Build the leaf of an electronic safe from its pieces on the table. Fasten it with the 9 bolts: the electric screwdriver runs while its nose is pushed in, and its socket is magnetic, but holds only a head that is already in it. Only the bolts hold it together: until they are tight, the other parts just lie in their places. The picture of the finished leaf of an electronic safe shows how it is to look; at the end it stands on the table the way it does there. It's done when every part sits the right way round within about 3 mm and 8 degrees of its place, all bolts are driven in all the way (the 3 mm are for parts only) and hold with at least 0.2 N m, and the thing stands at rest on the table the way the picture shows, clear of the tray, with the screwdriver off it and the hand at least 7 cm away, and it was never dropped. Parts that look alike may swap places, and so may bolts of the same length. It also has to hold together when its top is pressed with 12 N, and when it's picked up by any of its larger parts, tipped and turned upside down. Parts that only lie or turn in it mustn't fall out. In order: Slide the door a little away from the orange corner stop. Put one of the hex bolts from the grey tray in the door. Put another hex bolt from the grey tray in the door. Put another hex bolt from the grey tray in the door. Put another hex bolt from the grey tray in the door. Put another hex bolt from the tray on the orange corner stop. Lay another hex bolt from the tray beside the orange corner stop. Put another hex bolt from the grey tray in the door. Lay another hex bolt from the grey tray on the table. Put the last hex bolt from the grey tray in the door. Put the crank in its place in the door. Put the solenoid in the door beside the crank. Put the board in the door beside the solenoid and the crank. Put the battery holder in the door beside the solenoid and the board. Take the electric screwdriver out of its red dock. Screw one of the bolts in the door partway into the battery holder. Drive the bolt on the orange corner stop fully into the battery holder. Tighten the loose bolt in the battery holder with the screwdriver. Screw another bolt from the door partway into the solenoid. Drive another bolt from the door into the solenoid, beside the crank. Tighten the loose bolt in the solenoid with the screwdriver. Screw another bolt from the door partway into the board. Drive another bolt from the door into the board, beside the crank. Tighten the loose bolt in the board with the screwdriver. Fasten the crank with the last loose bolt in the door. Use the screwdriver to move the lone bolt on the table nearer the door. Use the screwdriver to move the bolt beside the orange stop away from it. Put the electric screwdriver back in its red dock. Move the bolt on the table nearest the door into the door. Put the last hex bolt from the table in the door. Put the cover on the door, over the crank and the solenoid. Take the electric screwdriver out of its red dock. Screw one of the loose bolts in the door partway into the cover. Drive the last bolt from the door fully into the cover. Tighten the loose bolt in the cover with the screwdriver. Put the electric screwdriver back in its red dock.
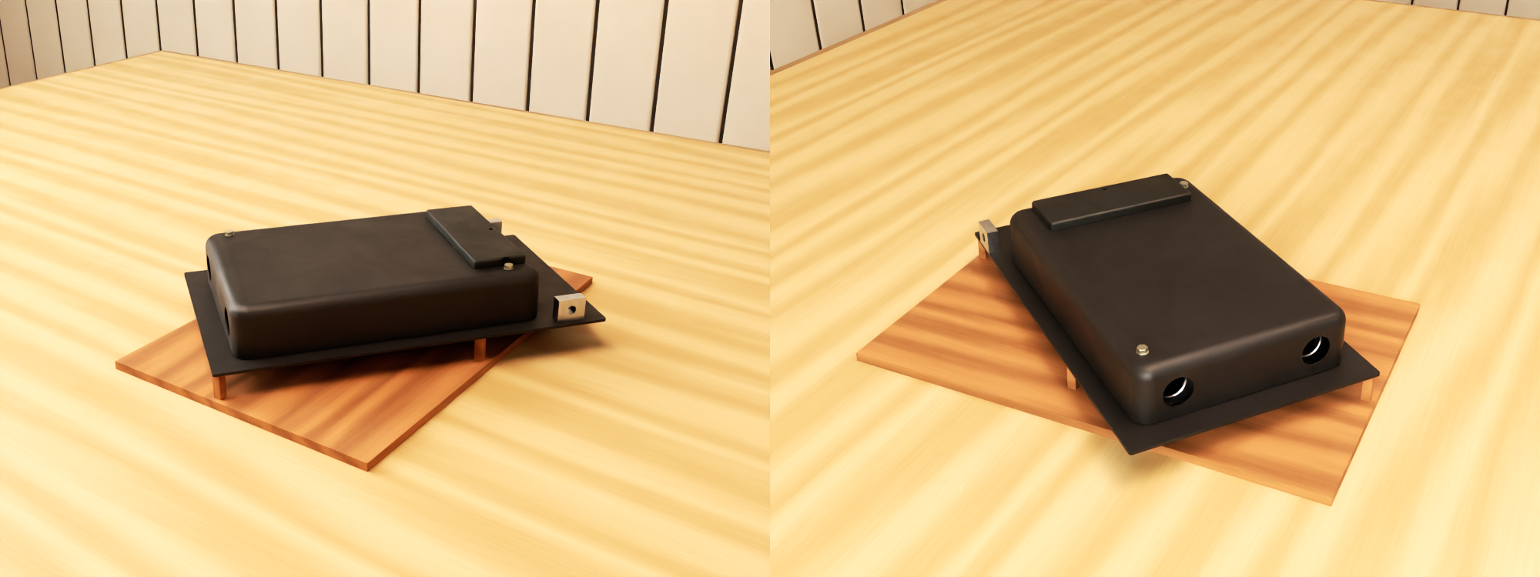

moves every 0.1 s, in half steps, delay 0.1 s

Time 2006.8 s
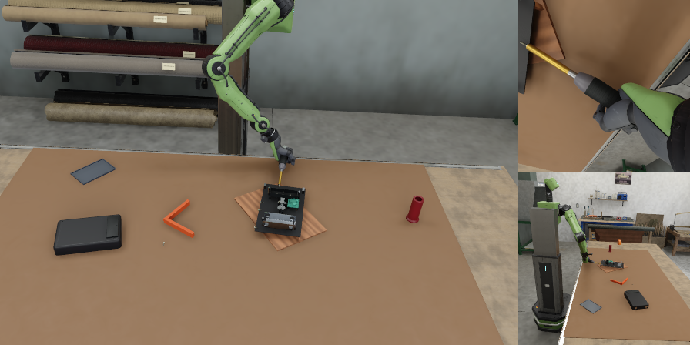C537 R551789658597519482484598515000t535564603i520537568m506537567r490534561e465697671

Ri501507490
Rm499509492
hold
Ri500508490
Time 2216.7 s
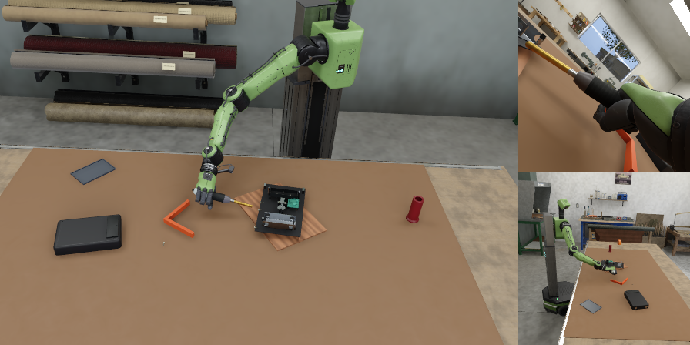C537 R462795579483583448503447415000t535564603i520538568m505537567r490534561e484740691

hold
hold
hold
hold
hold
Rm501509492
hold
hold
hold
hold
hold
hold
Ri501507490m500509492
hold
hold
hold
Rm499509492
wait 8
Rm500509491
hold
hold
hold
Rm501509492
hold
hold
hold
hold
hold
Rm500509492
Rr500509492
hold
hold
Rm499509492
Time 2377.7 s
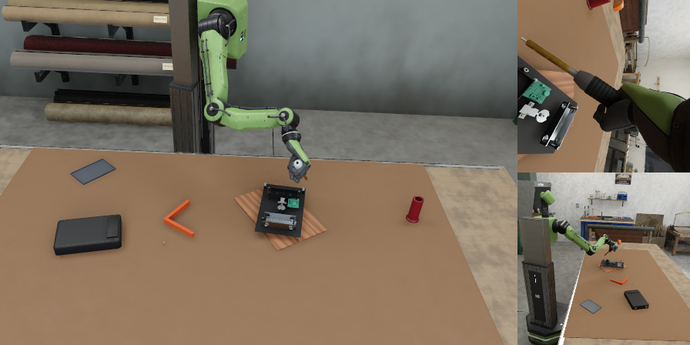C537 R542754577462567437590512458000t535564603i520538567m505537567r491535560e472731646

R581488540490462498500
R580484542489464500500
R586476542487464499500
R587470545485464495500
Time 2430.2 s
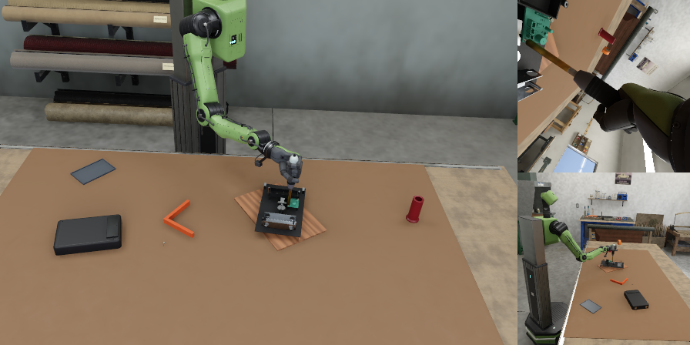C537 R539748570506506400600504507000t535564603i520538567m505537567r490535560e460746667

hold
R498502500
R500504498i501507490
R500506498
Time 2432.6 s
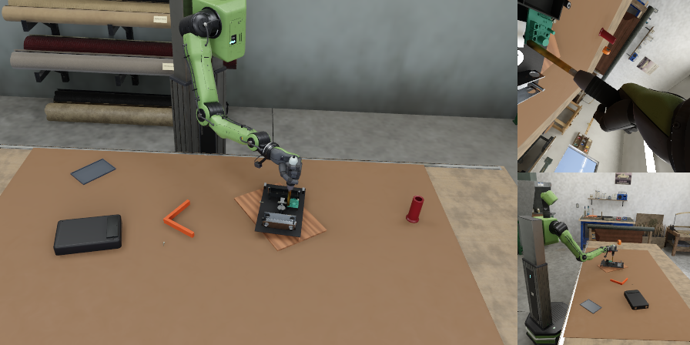C537 R538749569506507400600504507000t535564603i520538567m505537567r490535560e460745667

hold
hold
hold
hold
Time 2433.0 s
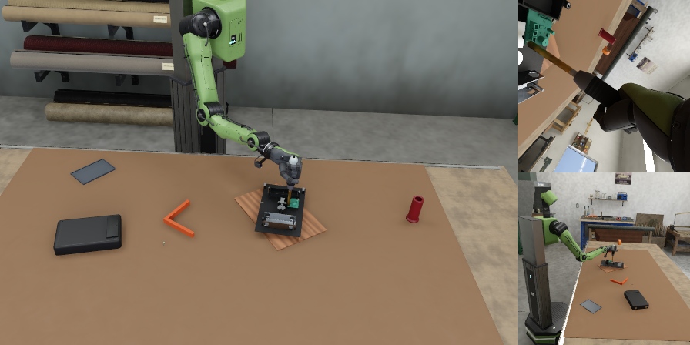C537 R538749569506506400600504507000t535564603i520538567m505537567r490535561e460745667

hold
hold
hold
hold
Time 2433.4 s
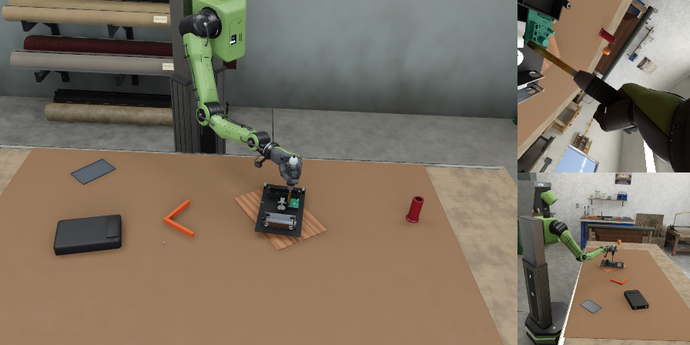C537 R538749569506506400600504507000t535564603i520538567m505537567r490535561e460745667

Rr499509492
hold
hold
hold
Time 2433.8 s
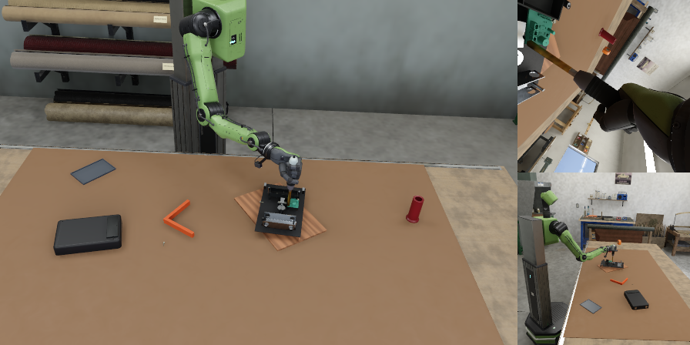C537 R538749569506506400600504507000t535564603i520538567m505537567r490535560e460745667

hold
hold
hold
hold
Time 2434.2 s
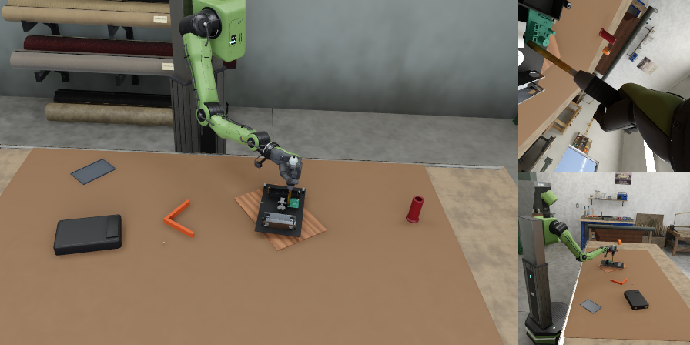C537 R538749569506506400600504507000t535564603i520538567m505537567r490535560e460745667

Rm501510492
hold
hold
Ri501507490
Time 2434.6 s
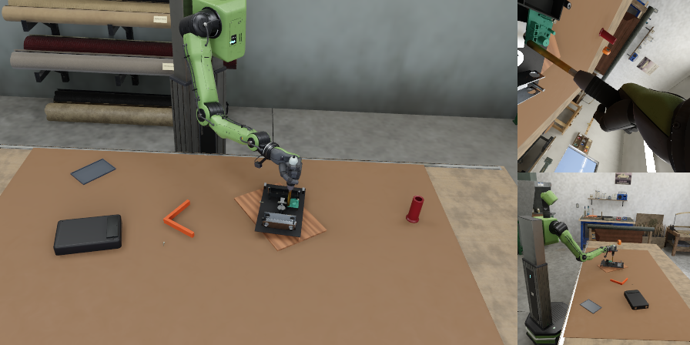C537 R538749569506506400600504507000t535564603i520538567m506537567r490535560e460745667

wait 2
R500506498m500510492
hold
Rr499510493
Rm499510492
hold
R498506496
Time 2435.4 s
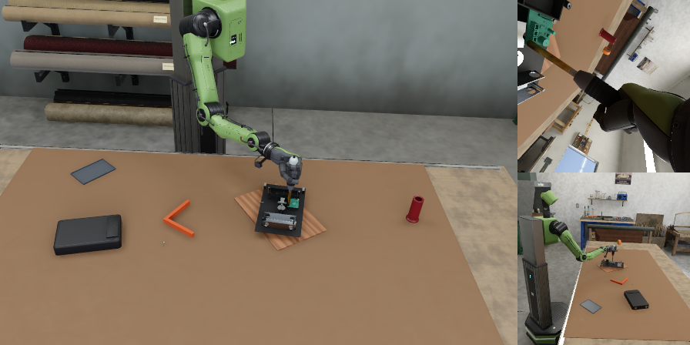C537 R539749569506506400600504507000t535564603i520538567m505537567r490535560e460745667

R498508496
hold
hold
R500508498
R500510498
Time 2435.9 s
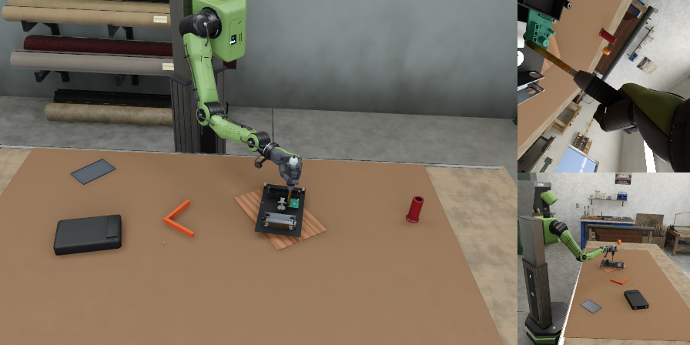C537 R538749569506506400600504507000t535564603i520538567m505537567r490535560e460745667

hold
Rr500510493
R498508496m501510492
hold
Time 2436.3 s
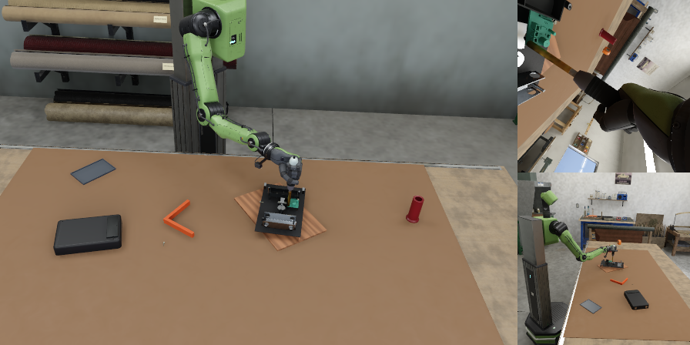C537 R539749569506506400600504507000t535564603i520538567m505537567r490535560e460745667

hold
hold
R498508496
hold
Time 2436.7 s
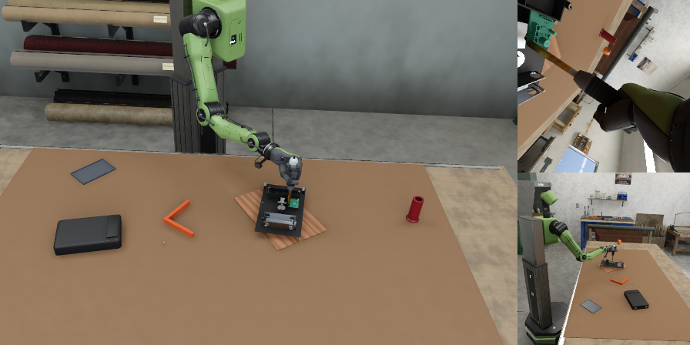C537 R539749569506506400600504507000t535564603i520538567m506537567r491535560e460745667

hold
R500508496
R500510496m500509492r499509492
hold
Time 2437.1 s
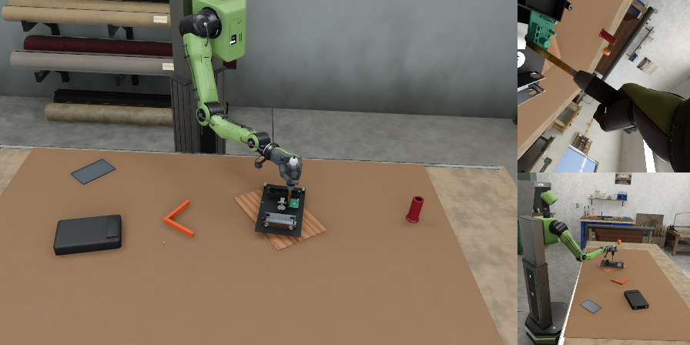C537 R539750570507506400600504507000t535564603i520538567m506537567r491535561e460746667

hold
hold
Rm499509492
hold
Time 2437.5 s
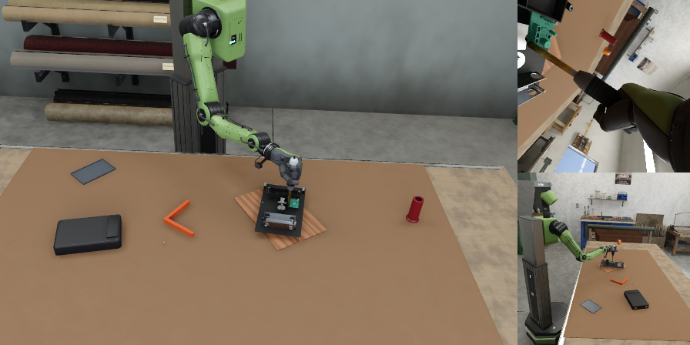C537 R539750570507506400600504507000t535564603i520538567m506537567r490535560e460745667

hold
hold
hold
hold
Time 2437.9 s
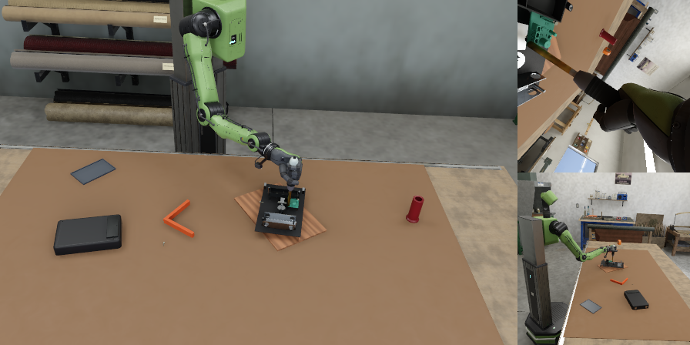C537 R539750569506506400600504507000t535564603i520538567m505537567r490535560e460745667

Rm500510492
hold
hold
Rm501509492
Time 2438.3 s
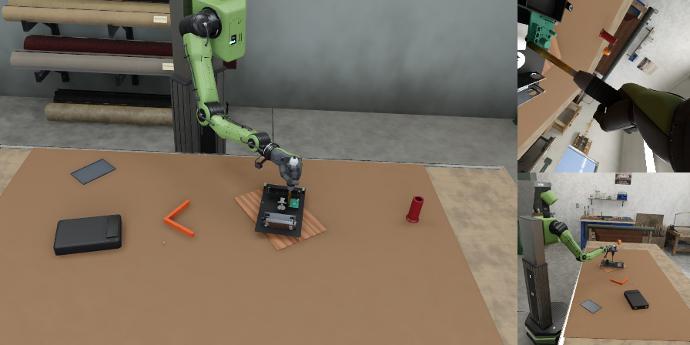C537 R539750569506506400600504507000t535564603i520538567m505537567r490535560e460745667

hold
hold
hold
Ri500507491
